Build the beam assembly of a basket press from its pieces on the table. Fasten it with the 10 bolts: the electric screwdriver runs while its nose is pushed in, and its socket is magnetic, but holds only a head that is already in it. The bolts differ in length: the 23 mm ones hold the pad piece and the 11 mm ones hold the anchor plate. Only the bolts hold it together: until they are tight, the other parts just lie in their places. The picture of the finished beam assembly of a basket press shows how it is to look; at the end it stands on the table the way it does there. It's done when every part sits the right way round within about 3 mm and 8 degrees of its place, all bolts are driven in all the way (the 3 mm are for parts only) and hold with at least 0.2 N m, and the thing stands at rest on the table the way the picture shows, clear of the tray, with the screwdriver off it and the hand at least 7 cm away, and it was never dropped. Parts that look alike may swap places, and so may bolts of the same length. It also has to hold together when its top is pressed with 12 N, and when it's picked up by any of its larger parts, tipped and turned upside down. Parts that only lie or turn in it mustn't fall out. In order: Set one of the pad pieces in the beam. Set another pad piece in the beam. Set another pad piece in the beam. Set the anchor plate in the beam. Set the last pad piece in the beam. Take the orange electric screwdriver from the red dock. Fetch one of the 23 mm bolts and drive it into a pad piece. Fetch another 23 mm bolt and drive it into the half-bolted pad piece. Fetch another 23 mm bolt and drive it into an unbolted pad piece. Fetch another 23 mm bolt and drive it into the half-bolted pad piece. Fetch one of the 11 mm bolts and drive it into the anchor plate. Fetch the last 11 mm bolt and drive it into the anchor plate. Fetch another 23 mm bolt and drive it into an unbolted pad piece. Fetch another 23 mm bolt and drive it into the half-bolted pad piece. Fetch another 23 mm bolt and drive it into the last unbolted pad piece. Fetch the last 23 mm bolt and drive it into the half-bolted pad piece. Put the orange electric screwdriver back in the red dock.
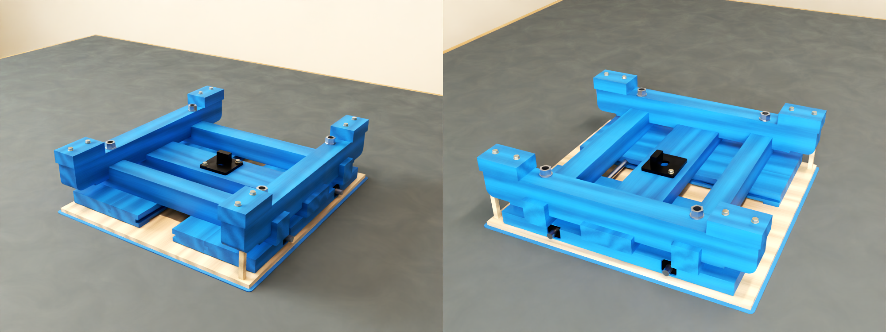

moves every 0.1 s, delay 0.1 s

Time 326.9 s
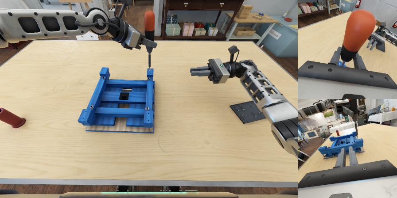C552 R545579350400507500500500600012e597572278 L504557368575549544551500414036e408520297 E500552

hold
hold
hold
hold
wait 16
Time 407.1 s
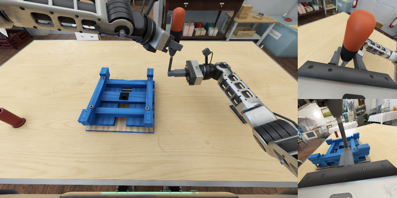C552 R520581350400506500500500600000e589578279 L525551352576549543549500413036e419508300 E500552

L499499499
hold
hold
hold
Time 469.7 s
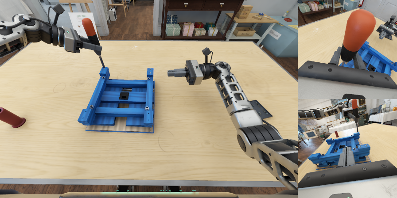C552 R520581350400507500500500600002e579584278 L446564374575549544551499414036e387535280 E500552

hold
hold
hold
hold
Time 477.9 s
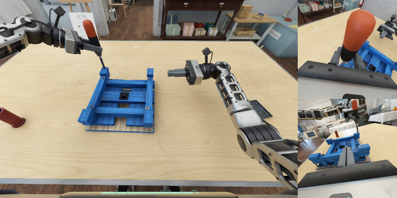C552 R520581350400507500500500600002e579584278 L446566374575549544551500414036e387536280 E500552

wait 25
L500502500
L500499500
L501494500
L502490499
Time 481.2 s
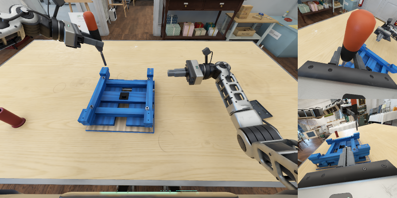C552 R520581350400507500500500600002e579584278 L451558373575550544551499414036e387532280 E500552

L537483488e503488504
Re500505500 L542486487500501500500
L544482488e508483510
Re500505500 L544488488
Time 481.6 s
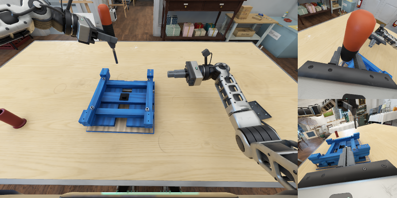C552 R520583350400507500500500600002e578584278 L468553368575550543550499413036e389529282 E500552

L545485488e513481512
L545491486
L544487487
L543491487
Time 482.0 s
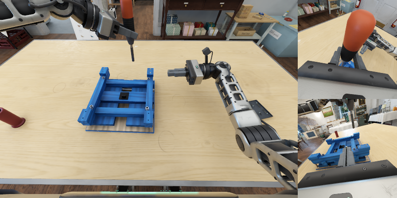C552 R520581350400507500500500600002e578584278 L488546362575550543550500413036e394520287 E500552

L544491488
L545492487e527475513
L544494488
L541496488
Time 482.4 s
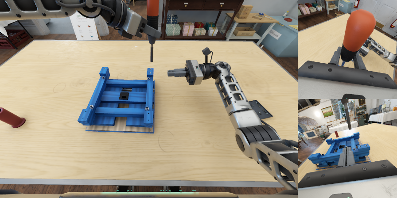C552 R520581350400507500500500600002e578584278 L509543357575550543550500413036e405510294 E500552

L535500490e529481508
L529503493
L521505495
L514505496500501499500e513495504
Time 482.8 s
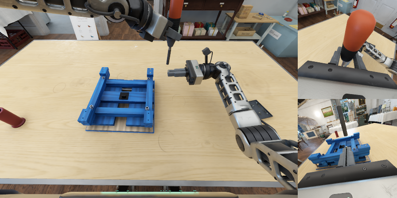C552 R520581350400507500500500600002e578584278 L524544354575550543550500413036e418502298 E500552

L507505498
L502503499500500500500
L500502499
hold
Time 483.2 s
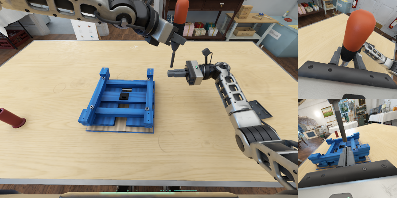C552 R520582350400507500500500600002e578584278 L526546353576549543549499413036e422501299 E500552

hold
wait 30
L500500499
L498503499
L496506499
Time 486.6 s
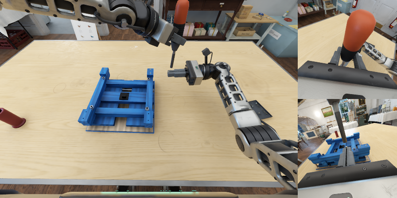C552 R520582350400507500500500600002e578584278 L526547353576549543549499413036e422501299 E500552

L495508499
L496507498
L498505499
L499503500
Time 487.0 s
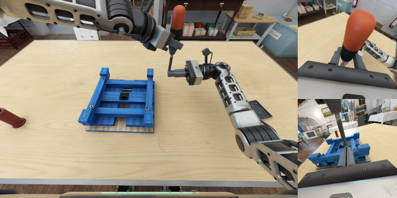C552 R520582350400507500500500600002e578584278 L525550352576549543549499413036e420503299 E500552

L499501501
L499500501
L499500499
hold
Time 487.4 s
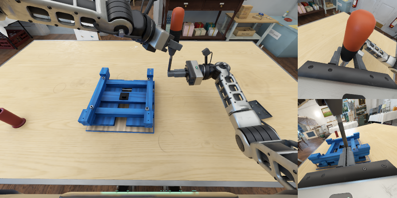C552 R520582350400507500500500600002e578584278 L524551352576549543549499413036e420504300 E500552

L500500498
L501500498
hold
L502499498
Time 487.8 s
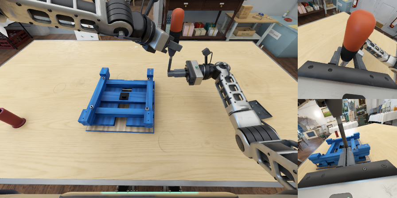C552 R520582350400507500500500600002e578584278 L524552352576549543550500413036e419505300 E500552

L502499499
L501500500
hold
L500500500
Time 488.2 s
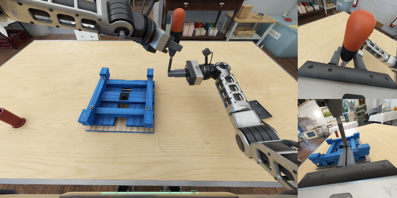C552 R521582350400507500500500600002e578584278 L525552352575550543549500413036e420505300 E500552

R499499500 L499500500
L499501499
L500503499
L501504499
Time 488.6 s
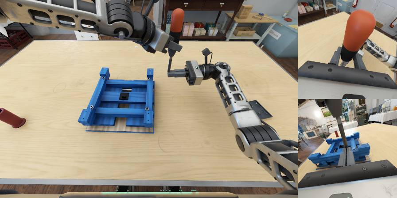C552 R520582350400507500500500600002e578584278 L524552352576549543549500413036e419505300 E500552

hold
hold
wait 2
L500500499e502497499
L500498499
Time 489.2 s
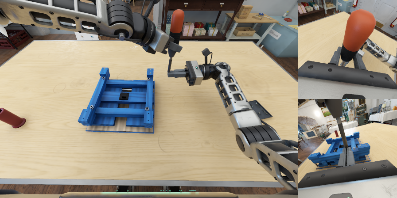C552 R521582350400507500500500600002e578584278 L525552352576549543549500413036e419506300 E500552

hold
hold
hold
hold
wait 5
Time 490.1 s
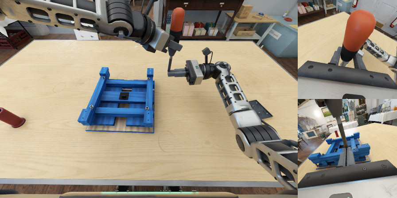C552 R520581350400507500500500600002e578584278 L524551352576549543549500413036e420504299 E500552

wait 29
R500499500500500501514
R500499500500500501510
L501499500
hold
hold
